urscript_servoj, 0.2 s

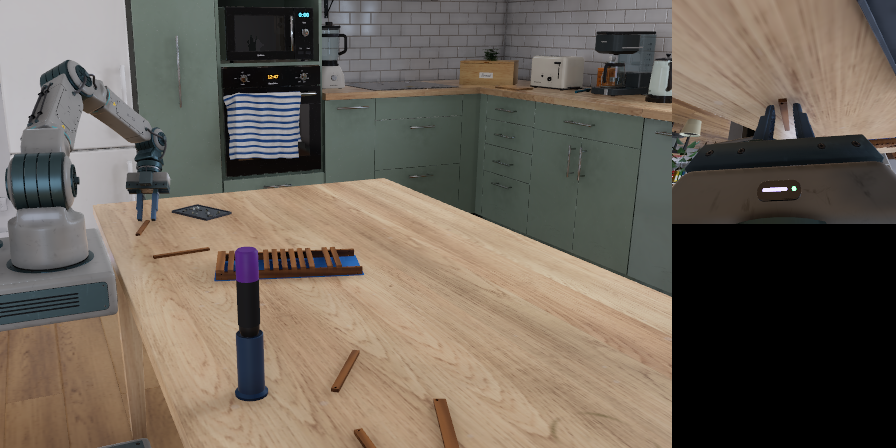R joints -80 60 -33 75 19 86 156, 313 433 19, -19 -53 -82, 94 -33 0, 25. Torso joints 430. Base. Camera 53 -1487 513, 38 89 -27, 92 -39 0
servoj([-1.3974, 1.0539, -0.5686, 1.3037, 0.3232, 1.4988, 2.7238])
rq_move(196)
set_torso([0.430])
set_base([0.000, 0.000, 0.0000])

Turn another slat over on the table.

servoj([-1.3927, 1.0675, -0.5647, 1.2939, 0.3264, 1.5002, 2.7250])
rq_move(189)
